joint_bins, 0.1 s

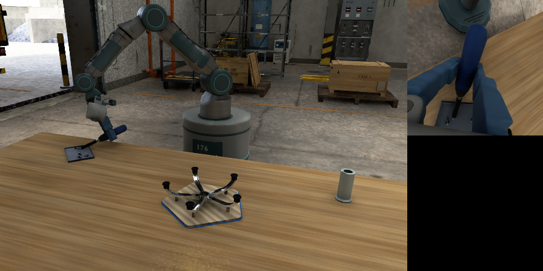R joints 48 42 95 13 63 -15, 404 -345 798, -7 37 -93, 67 71 23, 28. Torso joints 73. Base. Camera 1503 407 1265, -90 -28 -34, -31 95 1

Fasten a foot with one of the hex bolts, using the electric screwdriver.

128 129 125 127 132 129 0 128 128 128 128
